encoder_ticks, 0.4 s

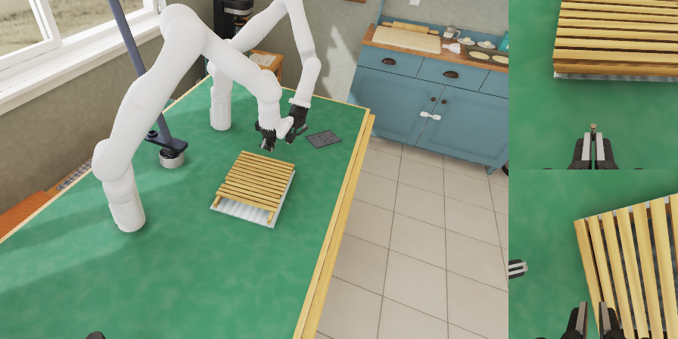R joints 37 34 -14 95 -8 38 -49, 393 112 148, 0 33 -95, -13 -94 -32, 11. L joints -52 50 -50 117 3 35 94, 423 280 80, -1 -57 -82, -100 -7 6, 2. Camera 678 -801 889, -26 69 -67, 91 40 5
2467,2440,1894,3129,1952,2476,1494,11,1455,2620,1482,3374,2083,2443,3117,2

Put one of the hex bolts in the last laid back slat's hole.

2481,2463,1932,3152,1764,2391,1237,11,1398,2707,1427,3423,2093,2391,3204,1
